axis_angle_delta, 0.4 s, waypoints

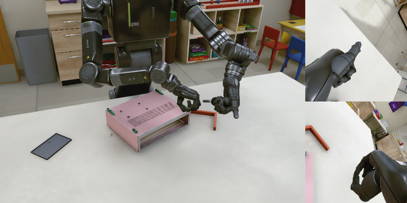R 470 81 158, 21 8 -97, 28 95 14, 0, tips 17 39 106, 19 52 108, 7 44 66, -10 42 59, -21 41 54. L 677 45 307, 14 -94 -31, -56 -34 76, 0, tips 65 -95 80, 21 -39 75, 5 -32 66, -12 -31 66, -29 -46 77. Base. Camera 1318 -379 792, -81 28 -52, 32 95 0

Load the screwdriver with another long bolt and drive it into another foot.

right position: 1.3 2.3 4.8; rotation: -0.13 -0.39 0.91 11.4; gripper: 0.0; thumb: 0.0 0.5 -0.3; index: 0.1 -0.4 -0.3; middle: 0.0 0.1 -0.4; ring: 0.0 0.1 -0.2; little: 0.0 0.0 -0.2
left position: 0.0 0.0 0.1; rotation: 0.73 0.68 0.01 0.5; thumb: 0.0 0.0 0.0; index: 0.0 -0.1 -0.4; middle: 0.0 -0.3 -0.5; ring: 0.0 -0.2 -0.3; little: 0.0 0.0 -0.1
base: 0.0 0.0 0.0
